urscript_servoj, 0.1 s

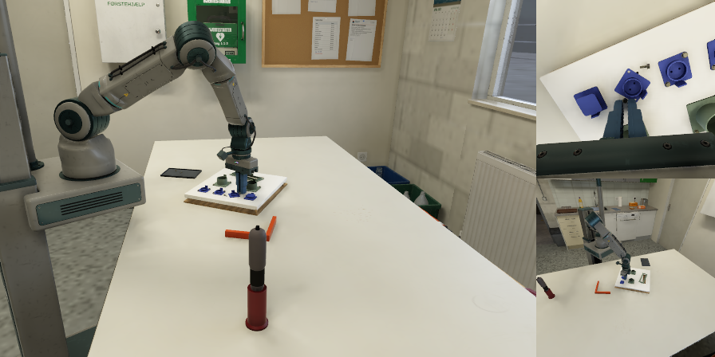R joints 48 55 41 111 -59 39 -161, 514 -126 49, 0 0 -100, -22 98 0, 6. Torso joints 546. Base. Camera -253 -1186 569, 60 72 -34, 77 -64 2
servoj([0.8298, 0.9526, 0.7221, 1.9396, -1.0297, 0.6768, -2.8082])
rq_move(241)
set_torso([0.546])
set_base([0.000, 0.000, 0.0000])

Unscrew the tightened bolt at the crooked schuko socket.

servoj([0.8152, 0.9428, 0.7011, 1.9387, -1.0092, 0.6625, -2.7189])
rq_move(209)
set_base([0.000, 0.000, -0.0002])
